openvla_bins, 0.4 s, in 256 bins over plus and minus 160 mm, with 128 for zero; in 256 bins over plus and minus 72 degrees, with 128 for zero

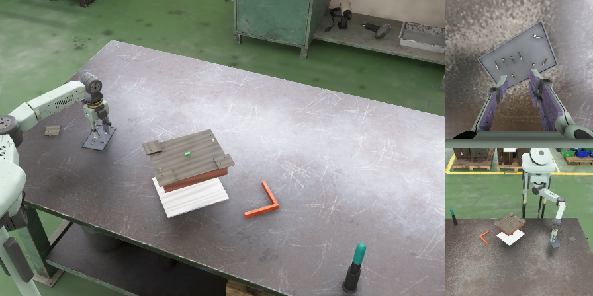R -500 -67 2109, 2 73 68, 68 -51 52, 40. Base. Camera 1448, -1 -73 -69

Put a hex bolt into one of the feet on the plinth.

128 129 127 128 122 123 26 128 128 128
